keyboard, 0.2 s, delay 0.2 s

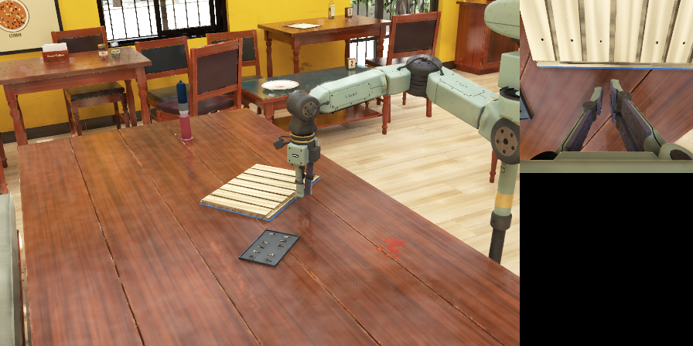R 87 641 1376, -2 100 4, 51 -2 86, 11. Base. Camera 690, -2 39 92, 100 5 0

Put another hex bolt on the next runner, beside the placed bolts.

> a7 r2 s42 k1 l1
